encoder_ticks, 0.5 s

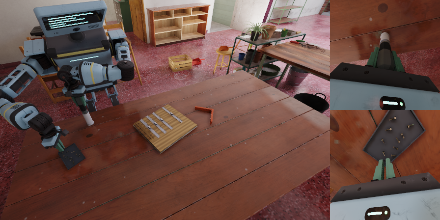R joints 98 42 -82 90 -104 85 -29, 547 -249 46, 1 0 -100, 97 -23 1, 7. L joints 111 -2 -84 101 85 -97 79, 356 -96 170, 0 0 -100, -41 -91 0, 34. Torso joints 401. Base. Camera 1260 88 766, -70 29 -66, 40 91 -3
3164,2529,1112,3072,864,3011,1715,7,3312,2021,1093,3199,3017,941,2946,34,401,0,0,2048

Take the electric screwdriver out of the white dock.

3138,2511,1102,3047,843,2983,1714,9,3375,2009,1171,3184,3090,877,2951,0,401,0,0,2048
